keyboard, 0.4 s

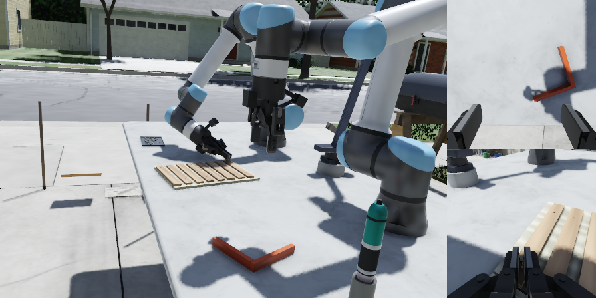R 36 402 1396, 79 38 -48, -53 3 -85, 6. L 107 213 860, 0 100 0, 31 0 -95, 85. Camera 443, 2 26 96, 100 -7 0

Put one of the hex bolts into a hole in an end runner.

R> r5 x6
